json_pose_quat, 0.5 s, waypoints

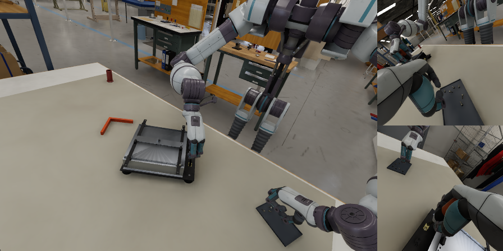R 606 -80 125, 1 -1 -100, 71 71 0, 21, tips 21 33 153, 34 77 154, 9 73 154. L 561 290 57, -5 -15 -99, 33 93 -16, 1, tips 24 -43 133, 27 -75 135, 8 -54 93. Base. Camera 1074 167 652, -68 -42 -60, -61 78 15
{"right": {"position": [0.606, -0.080, 0.125], "rotation": [0.004, 0.382, 0.924, -0.002], "gripper": 0.021, "thumb": [0.021, 0.033, 0.153], "index": [0.034, 0.077, 0.154], "middle": [0.009, 0.073, 0.154]}, "left": {"position": [0.561, 0.290, 0.057], "rotation": [0.013, -0.168, -0.983, 0.079], "gripper": 0.001, "thumb": [0.024, -0.043, 0.133], "index": [0.027, -0.075, 0.135], "middle": [0.008, -0.054, 0.093]}, "base": [0.000, 0.000, 0.000]}

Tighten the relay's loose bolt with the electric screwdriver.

{"right": {"position": [0.606, -0.080, 0.122], "rotation": [0.003, 0.382, 0.924, -0.002], "gripper": 0.005, "thumb": [0.026, 0.057, 0.146], "index": [0.031, 0.061, 0.148], "middle": [0.009, 0.069, 0.152]}, "left": {"position": [0.561, 0.290, 0.056], "rotation": [0.011, -0.167, -0.983, 0.078], "gripper": 0.002, "thumb": [0.025, -0.043, 0.133], "middle": [0.009, -0.054, 0.093]}}
